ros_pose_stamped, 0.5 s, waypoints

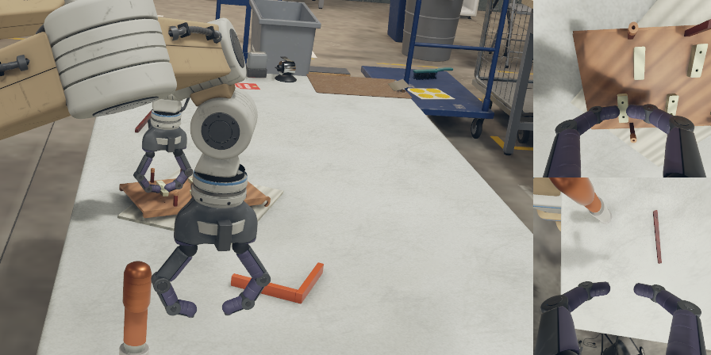R 365 -295 222, 0 0 -100, 100 3 0, 30, tips 0 -24 130, 0 23 131. L 437 495 42, 0 1 -100, 97 22 0, 8, tips 0 14 130, 0 -11 130. Base. Camera 156 -1154 739, 27 89 -36, 96 -26 9
right_pose: {position: {x: 0.3652, y: -0.2953, z: 0.2218}, orientation: {x: 0.697, y: 0.717, z: -0.002, w: 0.001}}
right_gripper: {position: 0.0298}
right_thumb: {thumb_x: 0.0000, thumb_y: -0.0236, thumb_z: 0.1299}
right_index: {index_x: 0.0000, index_y: 0.0228, index_z: 0.1307}
left_pose: {position: {x: 0.4372, y: 0.4951, z: 0.0421}, orientation: {x: -0.624, y: -0.782, z: -0.002, w: 0.002}}
left_gripper: {position: 0.0077}
left_thumb: {thumb_x: 0.0000, thumb_y: 0.0136, thumb_z: 0.1298}
left_index: {index_x: 0.0000, index_y: -0.0107, index_z: 0.1296}
base: {forward: 0.0000, left: 0.0000, turn_left: 0.000}

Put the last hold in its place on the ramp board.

right_pose: {position: {x: 0.3652, y: -0.2960, z: 0.2215}, orientation: {x: 0.693, y: 0.720, z: -0.001, w: 0.001}}
right_gripper: {position: 0.0300}
right_thumb: {thumb_x: 0.0000, thumb_y: -0.0237, thumb_z: 0.1299}
right_index: {index_x: 0.0000, index_y: 0.0225, index_z: 0.1306}
left_pose: {position: {x: 0.4373, y: 0.4882, z: 0.0325}, orientation: {x: -0.623, y: -0.782, z: -0.002, w: 0.002}}
left_gripper: {position: 0.0000}
left_thumb: {thumb_x: 0.0000, thumb_y: 0.0088, thumb_z: 0.1271}
left_index: {index_x: 0.0000, index_y: -0.0039, index_z: 0.1262}
base: {forward: -0.0002, left: -0.0006, turn_left: 0.000}
